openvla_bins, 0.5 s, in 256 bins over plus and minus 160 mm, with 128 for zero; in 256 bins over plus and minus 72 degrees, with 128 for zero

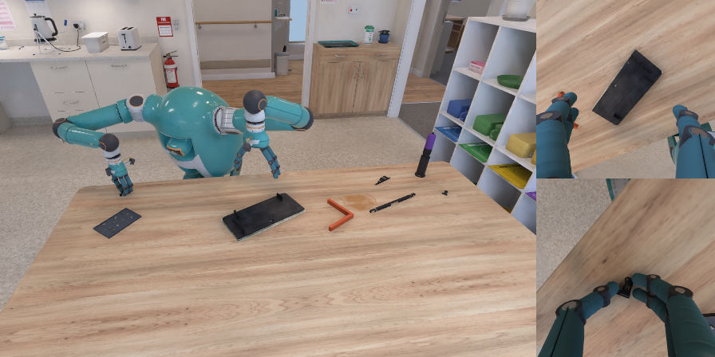R -632 53 1390, 0 84 55, 83 31 -46, 17, tips 0 -18 145, 12 16 146, -12 17 146. L -40 -34 1083, 0 84 55, -92 -21 32, 126, tips 0 75 145, 12 -74 147, -12 -74 147. Base. Camera 1586, 0 -84 -55

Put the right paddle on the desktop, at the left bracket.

128 128 128 128 128 128 9 128 134 126 128 124 127 128 124 127 128 128 128 128 128 128 255 128 128 128 128 128 128 128 128 128 128 128 128
